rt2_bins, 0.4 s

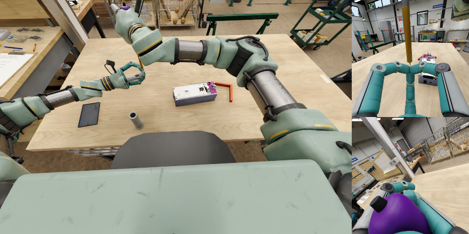R 613 169 383, 87 50 -1, 22 -40 -89, 11, tips 0 3 136, -14 -8 57, 19 -12 85. L 552 122 194, 40 -92 2, -82 -35 45, 1, tips 0 8 132, 8 -5 132, -8 -4 133. Base. Camera 93 -1 568, 49 -3 -87, -5 -100 0

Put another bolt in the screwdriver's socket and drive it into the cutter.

0 128 128 131 128 128 128 255 128 128 128 128 128 128 128 128 128 128 128 128 128 128 128 254 128 128 128 128 128 128 128 128 128 128 128 128
